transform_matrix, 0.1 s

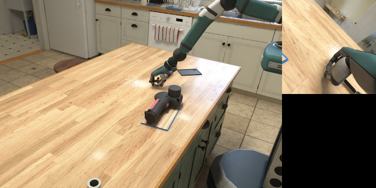R 653 233 9, -4 6 -100, 97 25 -2, 0, tips 18 40 106, 19 53 107, 7 44 65. Base. Camera 78 1395 653, 45 -76 -47, -85 -52 4
matrix: -0.245 0.969 -0.041 0.653 0.967 0.247 0.060 0.233 0.069 -0.025 -0.997 0.009; gripper: 0.000; thumb: 0.018 0.040 0.106; index: 0.019 0.053 0.107; middle: 0.007 0.044 0.065
base: 0.000 0.000 0.000

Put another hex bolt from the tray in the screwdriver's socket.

matrix: -0.243 0.969 -0.040 0.653 0.968 0.245 0.059 0.232 0.067 -0.025 -0.997 0.009; thumb: 0.018 0.043 0.105; index: 0.020 0.050 0.105
